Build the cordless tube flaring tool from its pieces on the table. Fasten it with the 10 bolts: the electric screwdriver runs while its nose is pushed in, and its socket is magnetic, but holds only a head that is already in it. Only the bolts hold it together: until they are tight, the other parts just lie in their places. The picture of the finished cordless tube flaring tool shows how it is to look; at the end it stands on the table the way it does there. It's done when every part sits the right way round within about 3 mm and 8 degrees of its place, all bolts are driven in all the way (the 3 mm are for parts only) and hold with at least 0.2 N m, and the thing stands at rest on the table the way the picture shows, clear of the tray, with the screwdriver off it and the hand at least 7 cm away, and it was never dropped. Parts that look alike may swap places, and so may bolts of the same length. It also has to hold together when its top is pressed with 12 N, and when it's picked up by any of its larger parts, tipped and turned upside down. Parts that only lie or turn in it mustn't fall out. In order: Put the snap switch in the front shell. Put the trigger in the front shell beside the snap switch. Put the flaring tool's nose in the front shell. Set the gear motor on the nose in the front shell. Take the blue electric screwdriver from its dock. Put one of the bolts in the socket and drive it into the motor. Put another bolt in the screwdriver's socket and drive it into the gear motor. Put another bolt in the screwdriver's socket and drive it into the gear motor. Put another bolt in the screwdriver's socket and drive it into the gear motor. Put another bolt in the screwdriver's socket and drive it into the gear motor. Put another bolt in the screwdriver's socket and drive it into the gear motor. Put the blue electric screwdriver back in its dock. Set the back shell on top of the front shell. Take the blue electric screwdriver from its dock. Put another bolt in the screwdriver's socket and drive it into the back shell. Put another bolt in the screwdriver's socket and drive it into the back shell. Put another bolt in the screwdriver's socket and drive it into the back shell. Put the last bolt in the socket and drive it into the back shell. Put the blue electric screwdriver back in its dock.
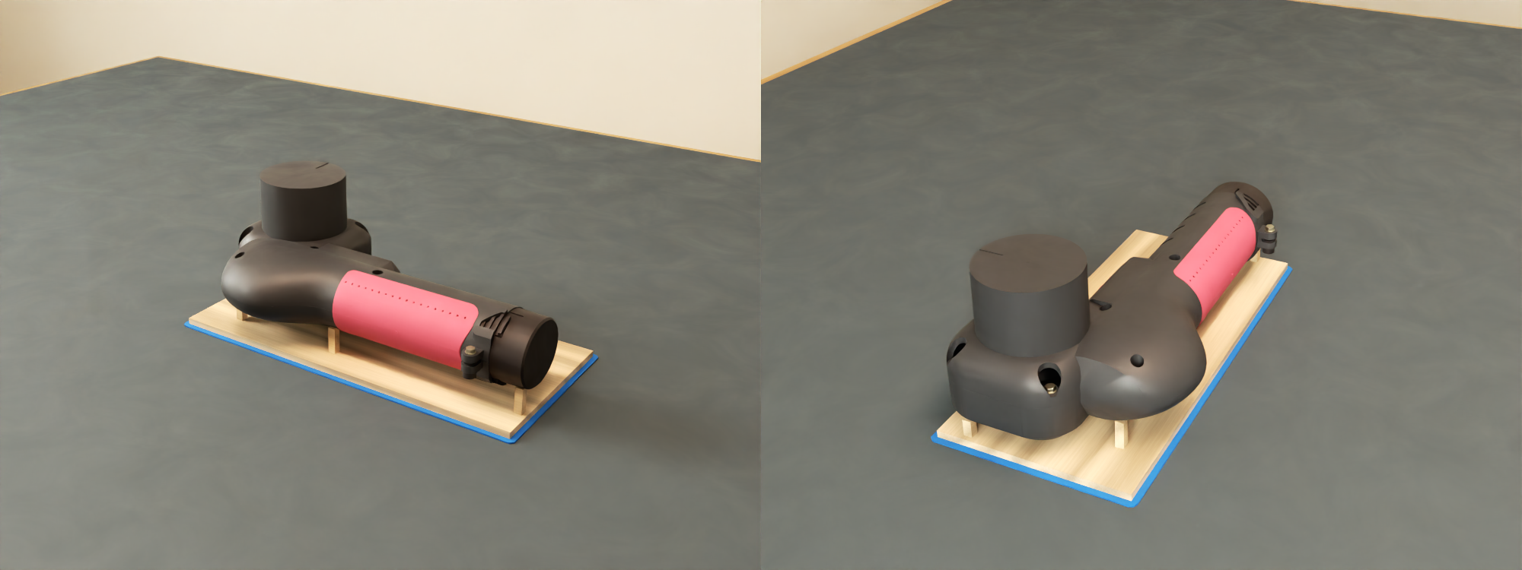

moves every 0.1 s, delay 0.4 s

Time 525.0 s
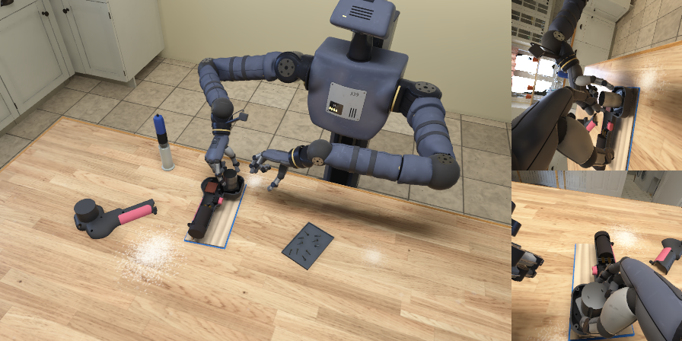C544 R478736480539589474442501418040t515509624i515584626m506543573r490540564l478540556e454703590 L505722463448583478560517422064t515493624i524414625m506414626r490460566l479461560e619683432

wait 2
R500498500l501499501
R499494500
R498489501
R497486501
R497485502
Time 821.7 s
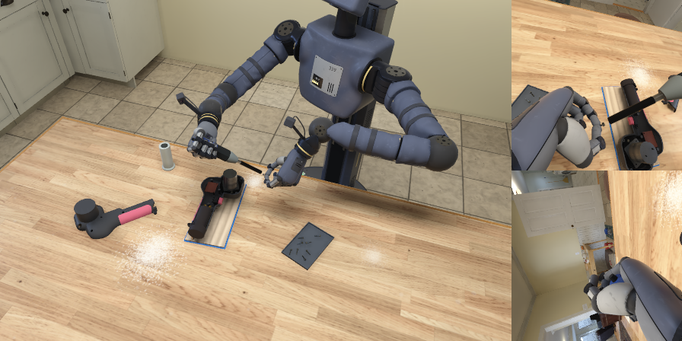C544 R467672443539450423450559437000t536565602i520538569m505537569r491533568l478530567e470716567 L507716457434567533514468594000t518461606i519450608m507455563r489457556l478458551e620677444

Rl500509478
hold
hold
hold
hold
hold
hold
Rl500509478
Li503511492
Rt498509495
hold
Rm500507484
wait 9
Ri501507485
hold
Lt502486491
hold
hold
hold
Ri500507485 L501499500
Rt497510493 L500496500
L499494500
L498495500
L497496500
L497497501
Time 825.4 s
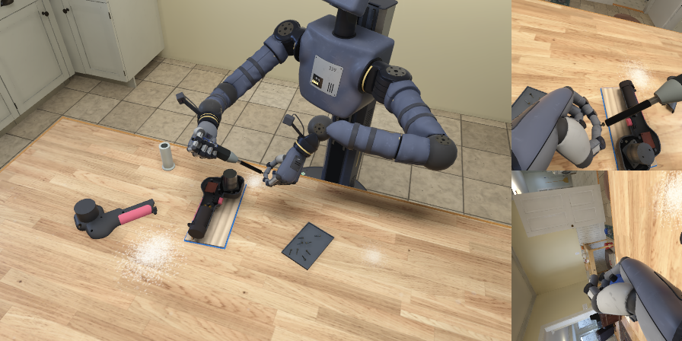C544 R467672443539450423450559437000t536565602i520538568m505537569r491533568l478530567e470716567 L506714457434567533514468594000t518461606i519450608m507455563r489457556l478458551e619676444

hold
R500499501 L500499501504502500500
Rt498509494i501507484 L501499500508505500500
L501499501502501500500
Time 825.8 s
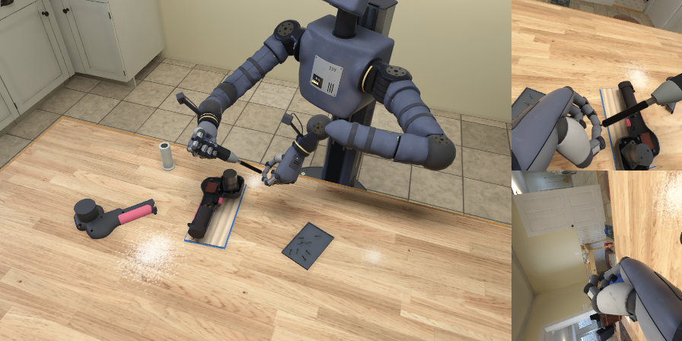C544 R467672443539450423450559437000t536565602i519538569m505537569r491533568l478530567e470716567 L505713457433568532514470594000t518461606i519450608m507455563r489457556l478458551e618676444

L501499502495497500500
L500499502494496500500
L500500501498499500500
L500501500505504500500
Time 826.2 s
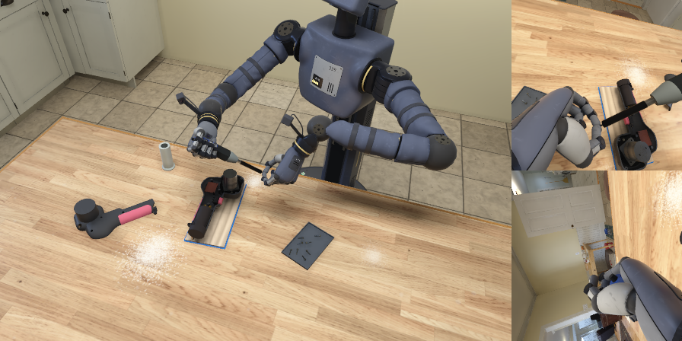C544 R467672443538450423450559437000t536565602i520538569m505537569r491533568l478530567e470716567 L505713457434567535516467593000t518461606i519450608m507455563r489457556l478458551e619676444

L500501499507505500500
L501499500502501500500
L500498500497497500500
L500498501
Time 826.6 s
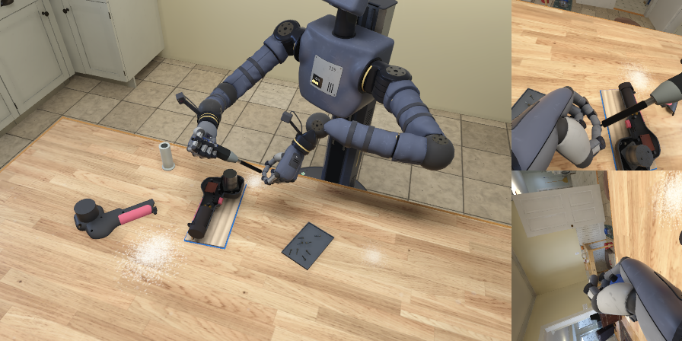C544 R467672444538450423450559437000t536565602i520538568m505537569r491533568l478530567e470716567 L505713458434568531514470594000t518461606i519450608m507455563r489457556l478458551e618676444

hold
L501499500499500500500
hold
hold
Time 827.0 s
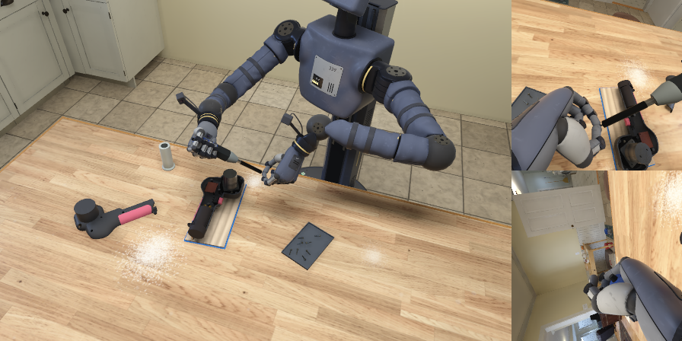C544 R467672444538450423450559437000t536565602i520538568m505537569r491533568l478530567e470716567 L505713457434567533514468594000t518461606i519450608m507455563r489457556l478458551e618676444

hold
Rm500507483
hold
Ri500507485
hold
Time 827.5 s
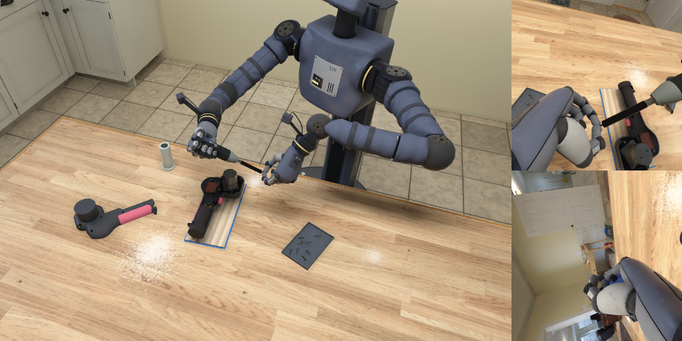C544 R467672443538450423450559437000t536565602i520538568m506537569r491533568l478530567e470716567 L505713457434568532514469594000t518461606i519450608m507455563r489457556l478458551e618676444

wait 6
L500500500t501491495i502507496
Lt500499499i500501499
Lt500501500i500499500
Lt500503500i500497500
Lt500504500i499496500
L500500501t500507500i499492500m500500502r500501501l500501501
Lt500504500i499492500m500501505r500500503
Lt500501500m500500505r500501504l501502505
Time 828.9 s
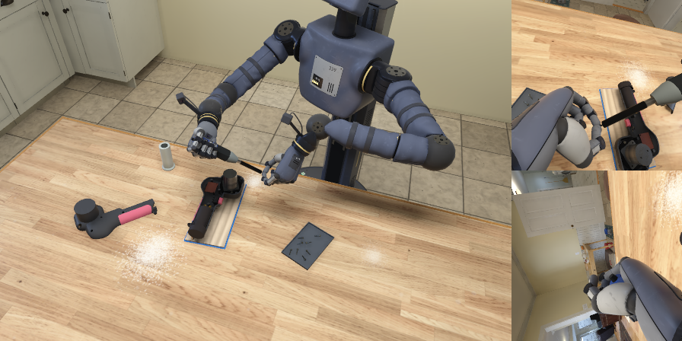C544 R467672443539450423450559437000t536565602i520538569m506537569r491533568l478530567e470716567 L505713457434568532514469594000t517462606i519449608m507455563r489457556l478458551e618676444

Lm499501508r501503505l501501504
Lr500502506l501501506
Lm500500502r500500504
Lm500500502r500499503l500501504
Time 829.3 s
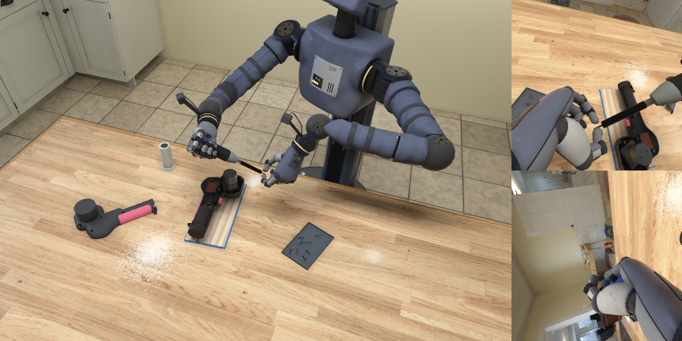C544 R467672444539450423450559437000t536565602i520538569m506537569r491533568l478530567e470716567 L505713457434568532514469594004t517467606i518441608m507455566r490457558l478459552e618676444

Lr500500502l500500502
hold
hold
Lm500500501
